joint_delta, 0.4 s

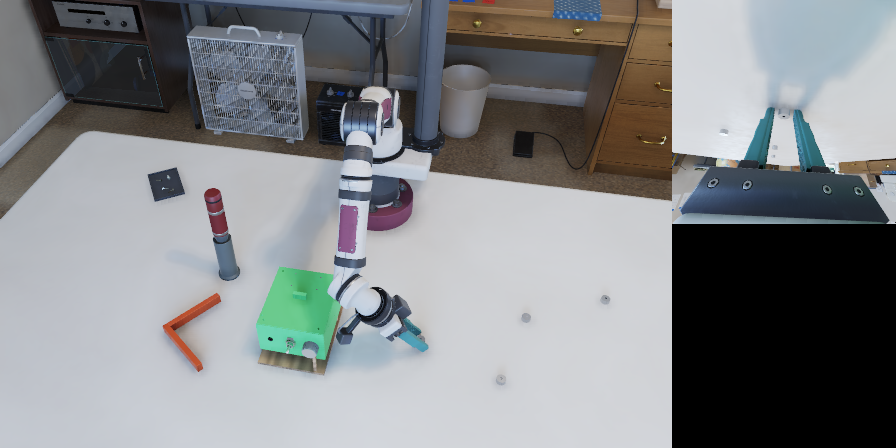R joints -4 57 88 19 68 -161, 383 156 775, -29 50 -82, -87 -50 0, 27. Camera 1150 214 1787, -71 -20 -68, -24 97 -3

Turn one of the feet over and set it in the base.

R497494503497496509484
